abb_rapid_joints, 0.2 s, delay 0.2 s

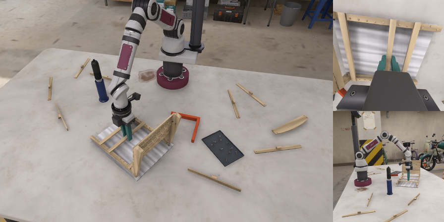R joints 12 49 89 -13 49 2, 445 -95 35, -1 0 -100, -45 -89 0, 14. Camera 993 191 765, -69 -16 -70, -22 98 -1
MoveAbsJ [12.1,48.8,88.8,-12.7,49.4,1.8], vmax, fine, tool0;
g_MoveTo 14.3;

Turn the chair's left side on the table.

MoveAbsJ [12.1,49.0,88.6,-12.7,49.3,0.8], vmax, fine, tool0;
g_MoveTo 34.3;
